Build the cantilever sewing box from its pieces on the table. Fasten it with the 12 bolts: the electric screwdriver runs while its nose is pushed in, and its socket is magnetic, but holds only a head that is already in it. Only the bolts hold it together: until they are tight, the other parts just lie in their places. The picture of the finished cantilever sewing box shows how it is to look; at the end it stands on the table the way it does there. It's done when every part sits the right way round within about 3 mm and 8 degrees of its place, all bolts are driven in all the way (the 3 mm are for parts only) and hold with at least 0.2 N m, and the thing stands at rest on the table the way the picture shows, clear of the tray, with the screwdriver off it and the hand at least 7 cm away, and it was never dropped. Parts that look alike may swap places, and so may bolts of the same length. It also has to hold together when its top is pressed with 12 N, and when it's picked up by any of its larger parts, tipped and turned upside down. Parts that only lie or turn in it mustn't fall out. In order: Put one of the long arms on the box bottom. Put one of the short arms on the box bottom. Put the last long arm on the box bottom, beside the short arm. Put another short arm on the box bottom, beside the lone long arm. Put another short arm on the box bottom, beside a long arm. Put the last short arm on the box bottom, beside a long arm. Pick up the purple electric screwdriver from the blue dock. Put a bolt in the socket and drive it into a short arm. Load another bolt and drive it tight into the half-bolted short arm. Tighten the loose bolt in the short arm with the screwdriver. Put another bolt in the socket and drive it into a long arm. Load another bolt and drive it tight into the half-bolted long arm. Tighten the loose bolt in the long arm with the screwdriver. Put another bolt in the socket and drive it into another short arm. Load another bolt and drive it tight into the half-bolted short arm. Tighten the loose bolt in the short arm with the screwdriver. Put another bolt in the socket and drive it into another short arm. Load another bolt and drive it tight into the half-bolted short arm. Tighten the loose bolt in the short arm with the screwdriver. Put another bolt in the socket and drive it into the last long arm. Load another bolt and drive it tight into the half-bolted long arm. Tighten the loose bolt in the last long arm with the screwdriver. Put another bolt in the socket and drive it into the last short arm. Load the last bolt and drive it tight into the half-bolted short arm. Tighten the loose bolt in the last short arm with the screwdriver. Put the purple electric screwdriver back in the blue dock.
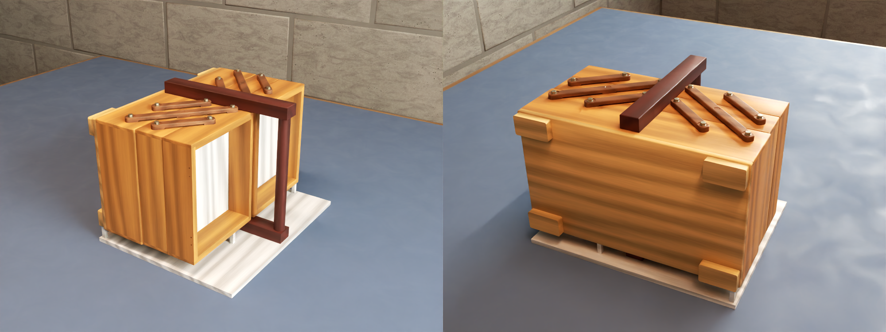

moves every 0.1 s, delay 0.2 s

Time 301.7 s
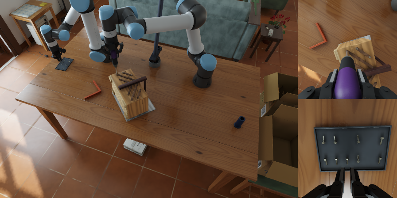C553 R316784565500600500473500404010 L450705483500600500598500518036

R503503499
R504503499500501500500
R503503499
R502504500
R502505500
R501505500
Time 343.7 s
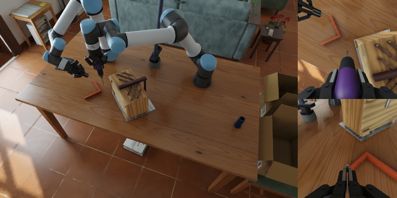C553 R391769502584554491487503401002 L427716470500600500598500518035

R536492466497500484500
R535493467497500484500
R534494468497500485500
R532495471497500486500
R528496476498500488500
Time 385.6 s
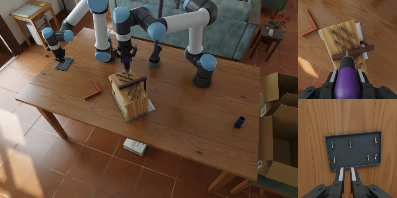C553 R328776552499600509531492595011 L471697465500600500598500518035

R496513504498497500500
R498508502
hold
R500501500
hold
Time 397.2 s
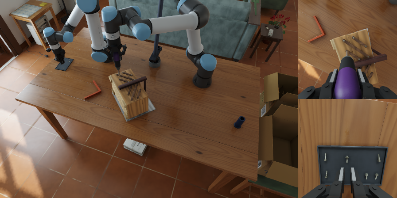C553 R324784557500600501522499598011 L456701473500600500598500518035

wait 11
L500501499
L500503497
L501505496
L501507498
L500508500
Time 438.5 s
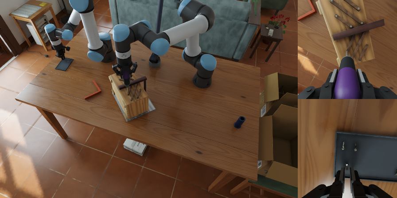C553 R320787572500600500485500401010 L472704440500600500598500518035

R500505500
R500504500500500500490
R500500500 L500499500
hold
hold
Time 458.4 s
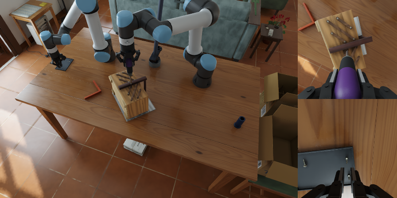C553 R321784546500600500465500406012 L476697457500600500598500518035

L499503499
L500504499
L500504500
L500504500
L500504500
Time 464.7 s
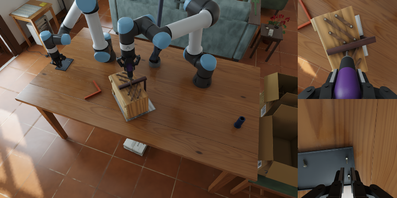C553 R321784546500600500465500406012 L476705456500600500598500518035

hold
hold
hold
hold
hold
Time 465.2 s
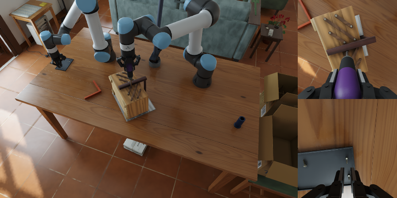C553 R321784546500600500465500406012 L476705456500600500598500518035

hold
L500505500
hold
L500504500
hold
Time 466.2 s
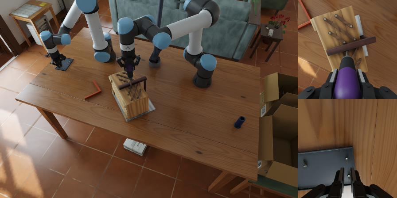C553 R321784546500600500465500406012 L476706456500600500598500518035

hold
hold
hold
L500502500
L500499500
L500495500
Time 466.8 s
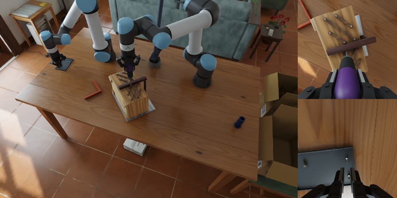C553 R321784546500600500465500406012 L476706456500600500598500518035

L500490499
L498485492
L496485483
L494491476
L494495474
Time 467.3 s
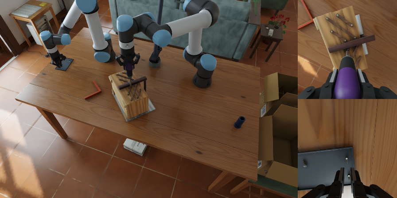C553 R321784546500600500465500406012 L475701454500600500598500518035

L495500477
L496502483
L497502489
L498502493
L499501496
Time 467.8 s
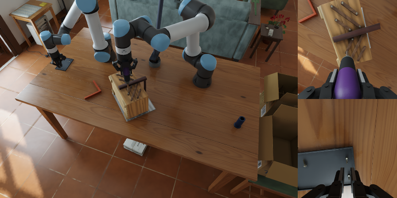C553 R321784546500600500465500406012 L472700442500600500598500518035

hold
hold
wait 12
L500500499
L500502498
L500505498
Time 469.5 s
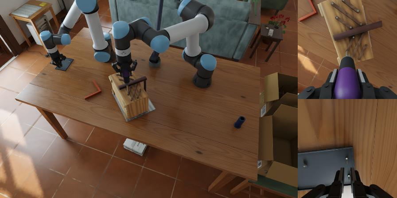C553 R321784546500600500465500406012 L472701441500600500598500518035

L500508499
L500509500
L500507501
L500506500
hold
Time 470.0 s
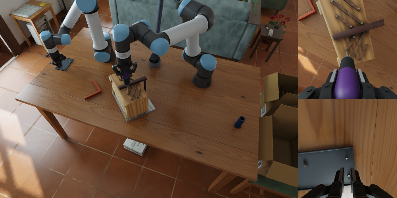C553 R321784546500600500465500406012 L472704440500600500598500518035

L500503500
hold
hold
L500504500
L500505500
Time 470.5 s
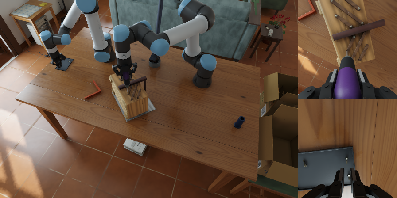C553 R321784546500600500465500406012 L472705440500600500598500518035

hold
hold
L500504500
hold
L500505500
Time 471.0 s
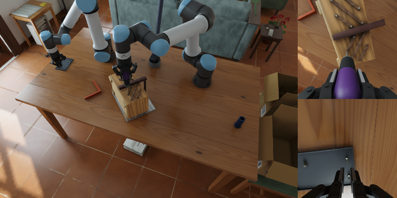C553 R321784546500600500465500406012 L472705440500600500598500518035

hold
hold
hold
R502501500
R503502499
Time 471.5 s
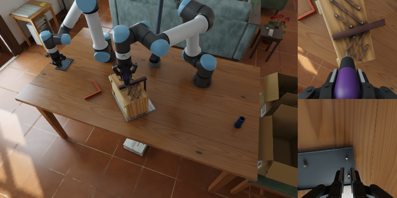C553 R321784546500600500465500406012 L472705440500600500598500518035

R503502499 L500505500
R504502499
R504502499
R504502498
R504502498
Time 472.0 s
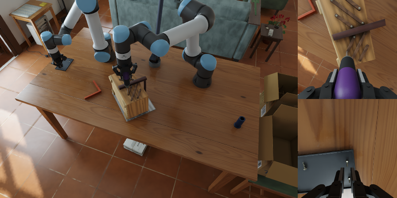C553 R323785545500600500465500406012 L472706440500600500598500518035

R503503499
R502504500
R501504500
R500504500
R500505500
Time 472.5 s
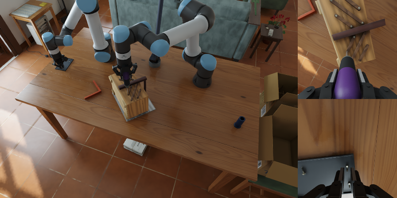C553 R325787545500600500465500406012 L472706440500600500598500518035

R500504500
R500502500501500500495
R500500500500500500500
hold
hold
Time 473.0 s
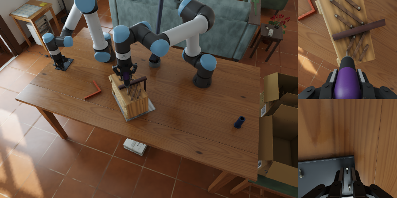C553 R325788545500600500465500406011 L472706440500600500598500518035

hold
hold
R501501501
R501501502
R501501504
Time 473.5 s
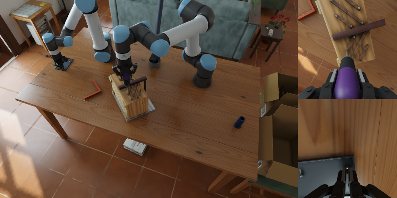C553 R325788545500600499465499406004 L472706440500600500598500518035

R501501505
R502501505
R502501504
R501501503
hold
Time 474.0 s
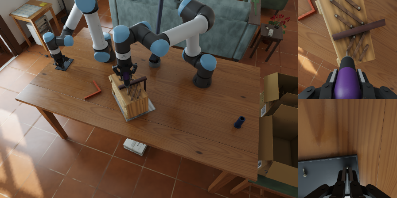C553 R325788547500600499465499406003 L472706440500600500598500518035

R500500501500500500504
R500499500
R499497500
R497496501
R495495502
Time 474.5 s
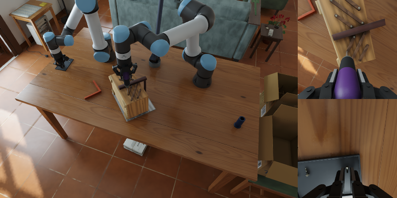C553 R325788547500600499465499406010 L472706440500600500598500518035

R495495502
R496497501
hold
R500500500
hold
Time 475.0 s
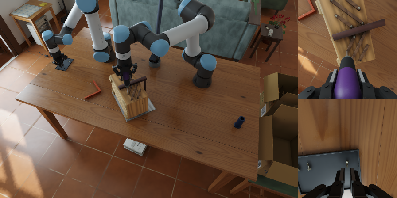C553 R323785548500600499465499406010 L472706440500600500598500518035

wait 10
R502501499501499500500
R503503499
R502504500
R501505500
R500505500
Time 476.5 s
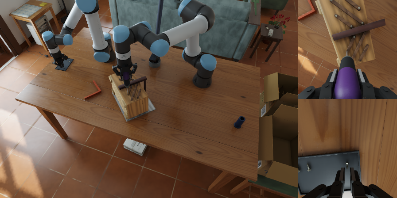C553 R324786548500600500465500406010 L472706440500600500598500518035

R500505500
R500505500
R500505500
R500504500
R500500500500500500495
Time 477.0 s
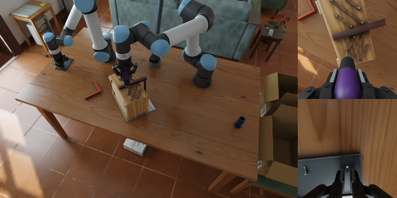C553 R324789548500600500465500406010 L472706440500600500598500518035

R500500500500500500495
hold
hold
hold
hold
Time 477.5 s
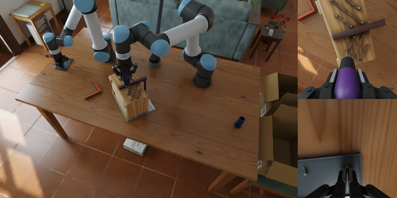C553 R324789548500600500465500406002 L472706440500600500598500518035

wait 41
R501499500 L500504500
R503497498500500499500 L500502500
R506493495500500498500 L500498500
R513488490499499495500 L500493500
R521484485498499491500 L496487503
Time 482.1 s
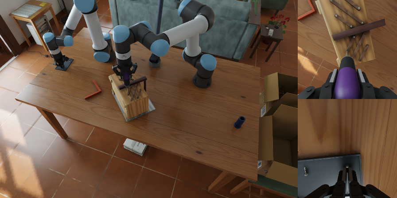C553 R325789547501600500465500406002 L472705440500600500598500518035

R530483478497498488500 L487479509
R538485473496498485500 L476478515
R540489470496498483500 L467481521
R540491467496498482500 L462483527
R540491466496497481500 L459485530
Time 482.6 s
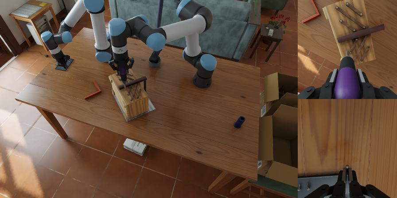C553 R338781538518598496468502405002 L466698444500600500598500518035

R540491467496497481500 L459488529
R541492468495498481500 L458490528
R542492468495498481500 L458493528
R542491468495498481500 L459502527
R540491468495498482500 L464513523
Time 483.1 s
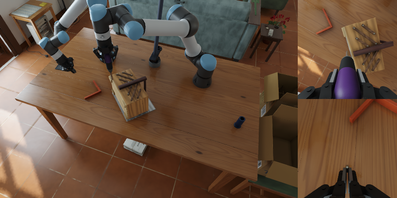C553 R360776520548587492474505404002 L444690459500600500598500518035

R541492469496498482500 L473527516
R540493470496498482500 L483536509
R541493471495498481500 L491538505
R542493471495498481500 L497535501
R541492471495498481500 L500526499
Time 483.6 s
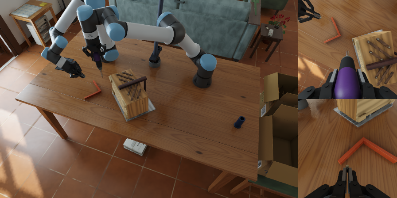C553 R383771503574567490481506402002 L427700470501600500598499518035

R539491471495498482500 L501520498
R538491470496499482500 L501513498
R538491469496499482500 L501507498
R538492470496499482500 L501503499
R534493474496499484500
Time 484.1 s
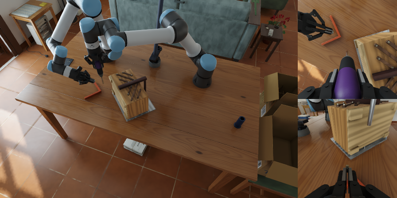C553 R405767486592538489487504401002 L426715471500600500598500518035

R527496479497499487500
R521498484498499490500
R513499490498500494500
R507499493499501496500
R502499497
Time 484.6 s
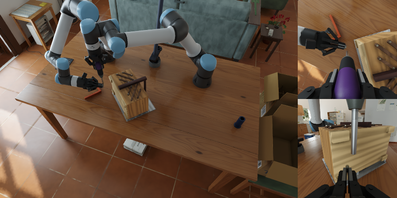C553 R422763474599514491491501400002 L427716470500600500598500518035

hold
R500500500
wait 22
L500500500
L500504501
L499509503
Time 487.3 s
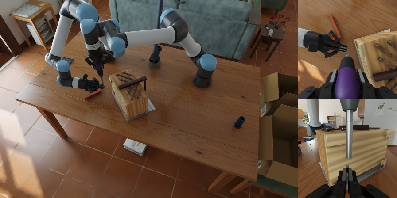C553 R424763472599510490490501400002 L427716470500600500598500518035

L500509503
L500506501
L500503500
L500504500
R500499500 L500504500
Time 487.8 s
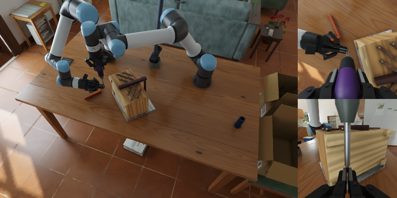C553 R424763472599510490490501400002 L426720471500600500598500518035

L500504500
hold
L500504500
hold
hold
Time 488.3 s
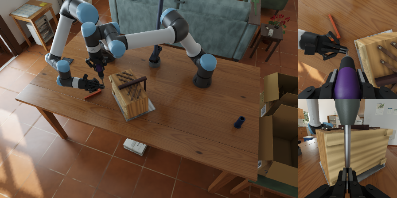C553 R424763472599511491490501400002 L427721471500600500598500518035

L500503500
L500504500
hold
hold
L499501500
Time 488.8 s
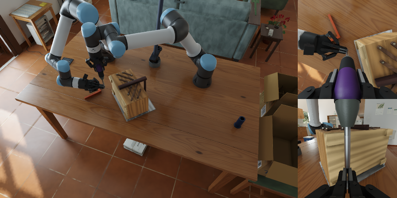C553 R424763472599511490490501400002 L427721471500600500598500518035

L499499500
L500499500
L500499500
hold
hold
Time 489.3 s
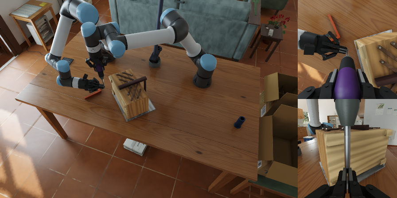C553 R424763472599511490490501400002 L427721471500600500598499518035

hold
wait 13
R500500500500500500506
hold
hold
hold
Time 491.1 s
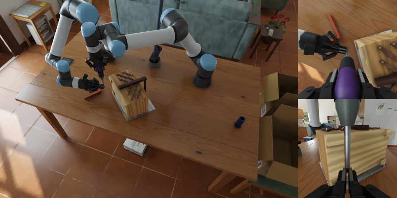C553 R424763472599510490490501400014 L427721471500600500598500518035

R499500500 L500497500
R496500501 L500495500
R490500502500500501500 L500492500
R481500506500500503500 L500486500
R472500511501500506500 L501479499
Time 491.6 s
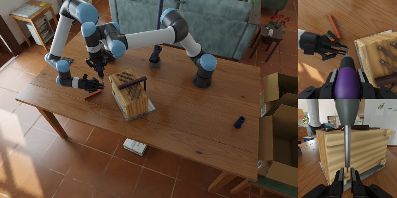C553 R423763472599510490490501400012 L427720471500600500598500518035

R464501517502501510500 L501469498
R460502522503501513500 L505463495
R458503524503501516500 L512460490
R457504526503501517500 L520463483
R457505529503501518500 L528469476
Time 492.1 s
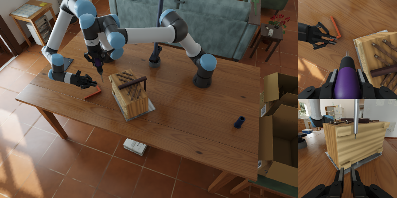C553 R407764479596524489489502401012 L428707470500600500598500518035

R457505531503501518500 L534477470
R458505531503501518500 L538482469
R459506531504501518500 L540486469
R458506532504501518500 L539487468
R457505532504501517500 L538489467
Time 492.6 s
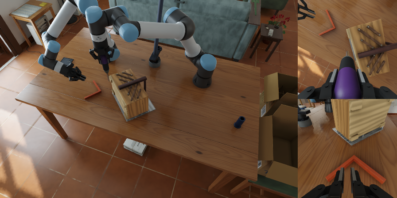C553 R383766495584553488484503401012 L443692457500600501598500518035

R455505532504501518500 L541491465
R455505531504500518500 L542494466
R454505531504501518500 L542498469
R455505530503501518500 L536503474
R457505530503501518500 L526510480
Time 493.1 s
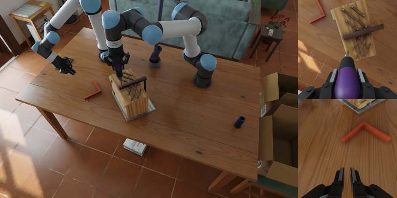C553 R359769513563577490480503402012 L466687438499600500598500518035

R458506530504501518500 L516517486
R458506530504501518500 L507519494
R455506531504501518500 L502516499
R455507531504501518500 L499511501
R457510531504502518500 L499507500
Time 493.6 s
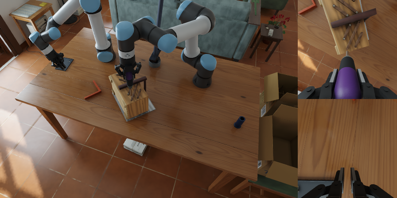C553 R335772530535593493476502403012 L478694428500600500598500518035

R463513528503501517500 L500502500
R471516523503501514500
R480518516503501510500
R488517510502500507500
R495512504
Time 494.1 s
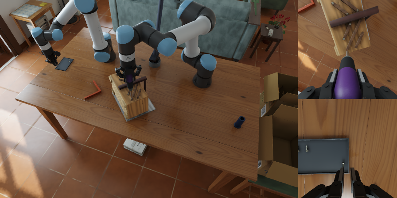C553 R314778545507600498473500404012 L478698428500600500598500518035

R498508501500500502500
hold
hold
hold
hold
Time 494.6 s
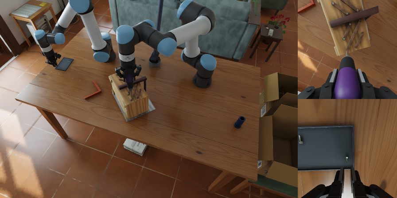C553 R311784548501600499473499404012 L478698428500600500598500518035

hold
hold
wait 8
L500500501
L499501501
L499502501
